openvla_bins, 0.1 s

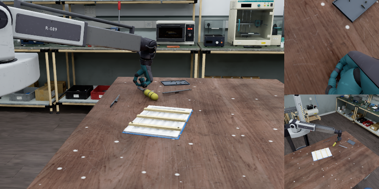R -32 -41 1635, -66 74 11, 68 54 49, 0, tips 18 43 102, 20 54 102, 7 33 72, -8 29 65, -17 31 58. Base. Camera 1165, 0 -97 -26

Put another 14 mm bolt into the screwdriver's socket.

128 130 128 128 128 128 0 128 128 128 128 128 128 128 128 128 128 128 128 128 128 128 128 128 128
